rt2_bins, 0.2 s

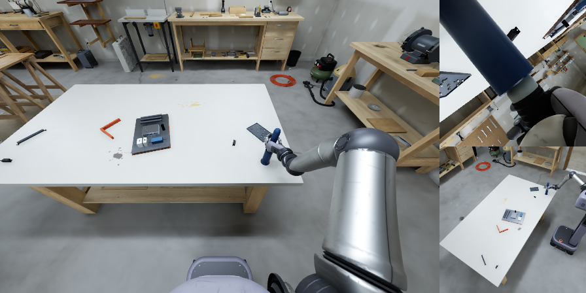R 638 -269 895, 92 -37 -12, 35 93 -15, 34, tips 13 21 104, 17 84 106, 4 52 105, -10 54 102. Base. Head 0 50. Camera 127 -1 1435, 65 0 -76, 0 -100 0

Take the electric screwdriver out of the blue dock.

0 128 128 128 128 128 128 162 128 129 128 128 128 128 128 126 128 128 125 128 128 128 128 128 128
